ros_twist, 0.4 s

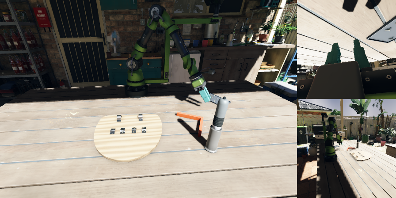R 253 399 63, 34 46 -82, -84 54 -5, 30. Camera 906 29 422, -88 5 -47, 7 100 -2

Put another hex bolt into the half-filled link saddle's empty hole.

twist: {linear: {x: -0.055, y: 0.068, z: 0.002}, angular: {x: 0.01, y: -0.01, z: -0.11}}
gripper: {position: 0.030}
